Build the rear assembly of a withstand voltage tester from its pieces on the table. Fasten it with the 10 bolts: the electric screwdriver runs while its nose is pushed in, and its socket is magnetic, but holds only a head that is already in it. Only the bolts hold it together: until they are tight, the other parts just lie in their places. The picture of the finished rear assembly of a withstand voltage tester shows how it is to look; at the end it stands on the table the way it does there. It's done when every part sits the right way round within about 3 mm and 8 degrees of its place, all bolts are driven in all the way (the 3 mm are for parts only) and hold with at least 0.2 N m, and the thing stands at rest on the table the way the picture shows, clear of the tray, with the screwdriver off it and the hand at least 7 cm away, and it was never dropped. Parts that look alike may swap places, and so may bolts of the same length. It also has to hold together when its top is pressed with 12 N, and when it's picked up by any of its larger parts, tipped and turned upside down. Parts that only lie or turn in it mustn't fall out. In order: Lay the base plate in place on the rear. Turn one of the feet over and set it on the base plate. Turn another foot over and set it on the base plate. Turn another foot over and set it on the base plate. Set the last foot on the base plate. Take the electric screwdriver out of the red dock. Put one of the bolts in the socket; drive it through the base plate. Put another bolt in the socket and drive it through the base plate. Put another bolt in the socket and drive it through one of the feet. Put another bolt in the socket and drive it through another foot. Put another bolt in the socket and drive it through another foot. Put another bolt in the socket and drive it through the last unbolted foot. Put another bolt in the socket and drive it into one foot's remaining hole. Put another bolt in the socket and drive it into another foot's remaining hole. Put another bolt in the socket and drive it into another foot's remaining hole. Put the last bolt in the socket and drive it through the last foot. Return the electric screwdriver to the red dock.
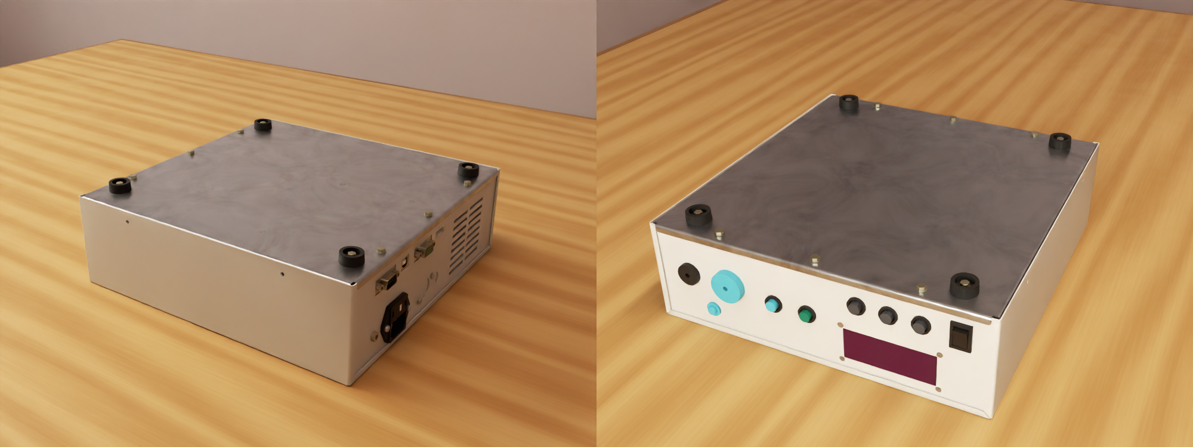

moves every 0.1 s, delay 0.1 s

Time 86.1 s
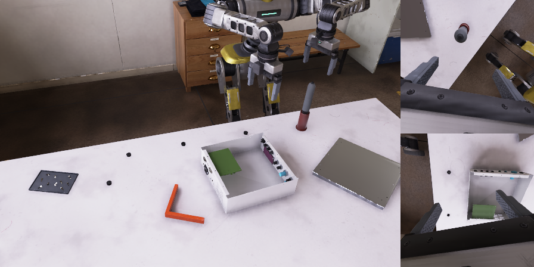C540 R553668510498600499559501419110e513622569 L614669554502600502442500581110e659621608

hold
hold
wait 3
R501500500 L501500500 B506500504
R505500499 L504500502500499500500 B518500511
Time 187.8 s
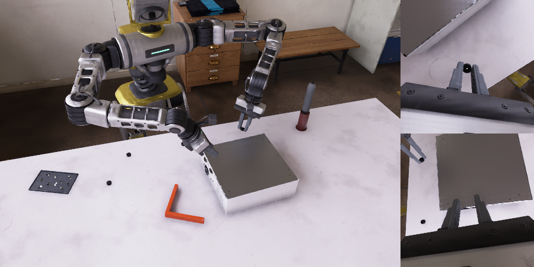C540 R511695466563571533542505410029e405654459 L538718517469593481417483553017e574648594

R509474518517496464500 L479468461478512526500
R508472517516497464500 L481467462477511524500
R506475515515498467500 L481466462475510524500
R505479512512498472500 L481463460474509524500
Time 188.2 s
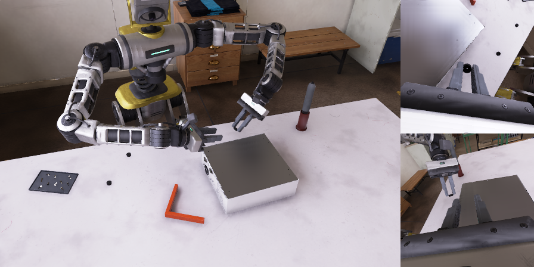C540 R514683473585521548548503412029e397676464 L529703500434565462436478574017e574653591

R503486508508499481500 L481462461473508524500
R501493504505499489500 L480461463472506523500
R501497502503499495500 L482464467474504521500
L485469472477503518500e492524478
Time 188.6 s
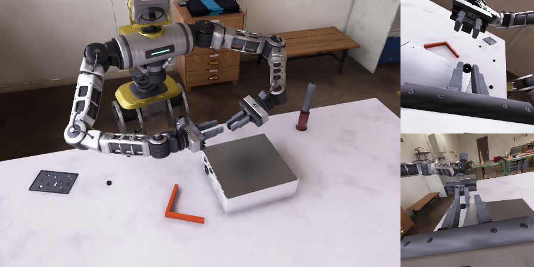C540 R515679475587500550550501413029e398686469 L521685482414516451450494586017e573664581

L489478480484502513500
L493486488490501508500
L497494495495500504500
L499499499
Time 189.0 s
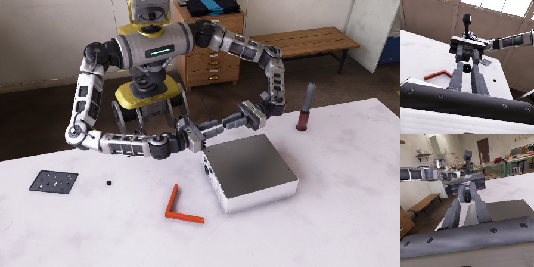C540 R515679475587500550550501413029e398686469 L519680477413500451451500587017e570670576

hold
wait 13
R501500501
R503500502
R505500503
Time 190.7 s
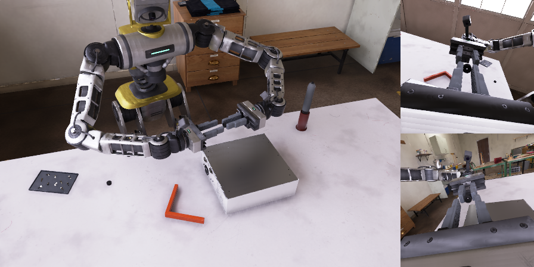C540 R515679475587500550550501413029e399686469 L518680477413500451451500587017e570670576

R507501503
R507501503
R506501503
R504500502
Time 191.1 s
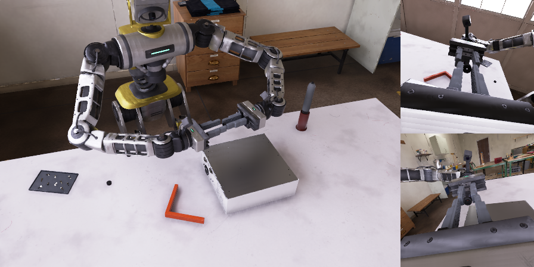C540 R518680477587500550550501413029e401686469 L518680477413500451451500587017e570670576

R502500501
R501500501
R501500501500500500480
hold
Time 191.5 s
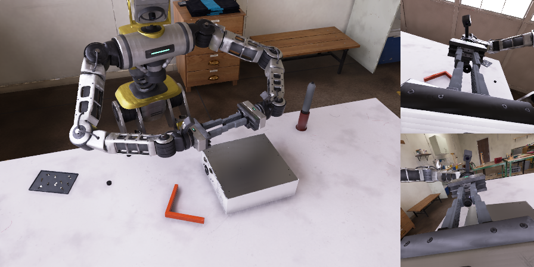C540 R519680477587500549549501413024e402686469 L519680478413500451451500587017e570670576

hold
R500500500
hold
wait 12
L500500500500500500514
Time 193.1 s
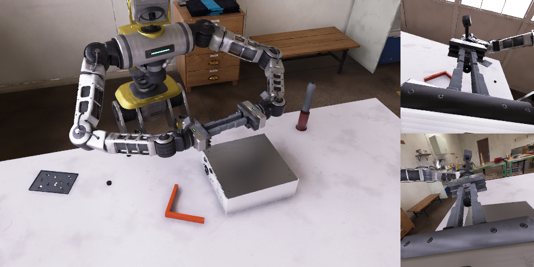C540 R519680477587500550550501413016e402686469 L519680477413500451451500587018e570670576

L500500500500500500513
hold
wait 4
R499500500 L500499500
R497501499 L502499501
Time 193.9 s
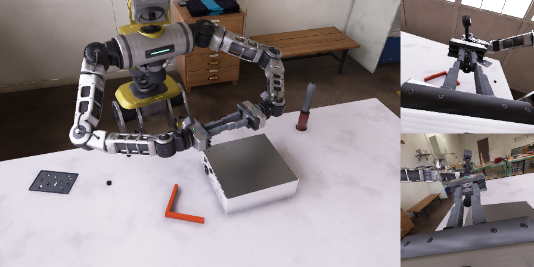C540 R519680477587500550550501413016e402686469 L519680478413500451451500587030e570670576

R493501497499500502500 L506499502
R490502498498500506500 L511500504
R489503503495500514500e486471485 L518500506
R490507508492501522500 L525501507
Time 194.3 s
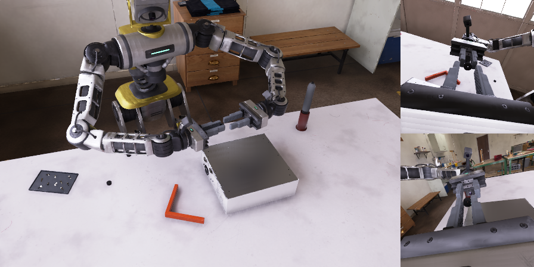C540 R515681477586511550550503413016e397680466 L523680479413500451451500587030e571670578

R492512512490502529500 L531502507
R493516513488503535500 L533503506
R493523509486505539500 L532505505
R493528504484507540500e538431497 L528507503e500498495
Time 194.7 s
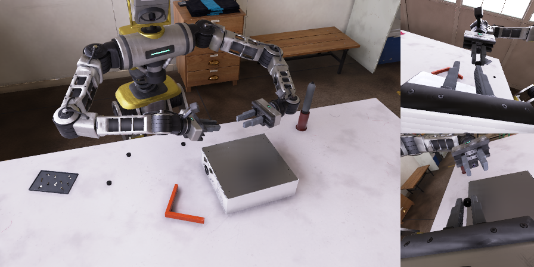C540 R512686482574553542544509411016e401652459 L536681482413500451451500587030e571669579

R491531500483508540500 L520507502
R490531497483508540500 L512505501
R491527496484507537500 L506503501
R492521498485506533500
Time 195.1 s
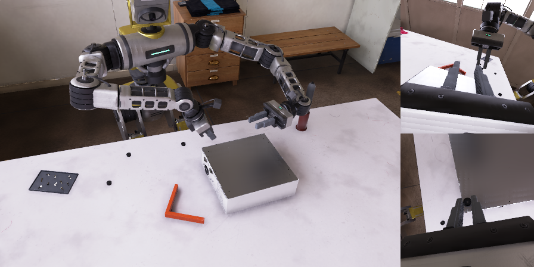C540 R508700482531594516529507404016e424633463 L544683483413500451451500587030e571669578

R493515500489505524500
R496510500494503515500
R498505499497501507500
hold
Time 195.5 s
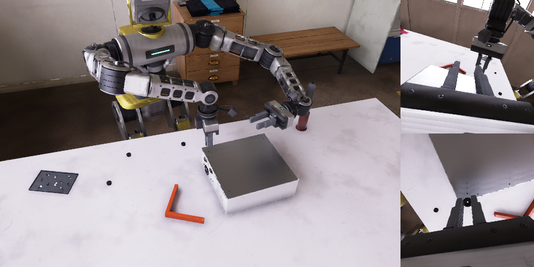C540 R505706481500600500522500402016e438630469 L544683483413500451451500587030e571669578

R500500501500500500500
hold
L500501500
hold
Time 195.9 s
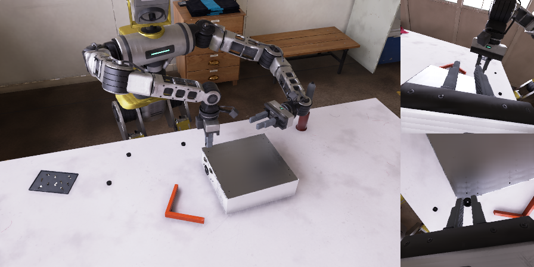C540 R505706481500600500522500402016e438630469 L544683483413500451451500587030e571669578

hold
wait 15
R500502500
R501504501
R501508501
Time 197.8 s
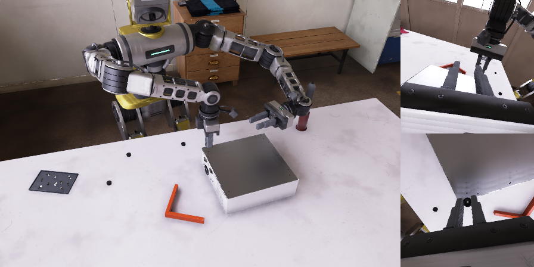C540 R505707482500600500522500402016e438631469 L544684483413500451451500587030e571669578

R501512501
R501514501
R502513501
R501510501
